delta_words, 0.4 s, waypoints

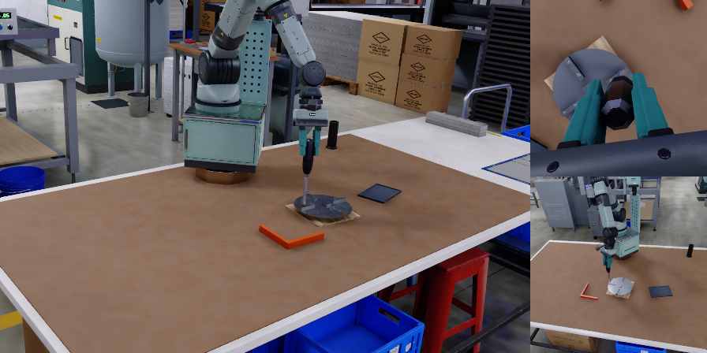R 166 527 1665, 4 96 -27, -99 0 -15, 29. Camera 739, 2 35 94, 100 -7 0

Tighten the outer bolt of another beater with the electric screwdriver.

R down 4 ccw 1 close 29
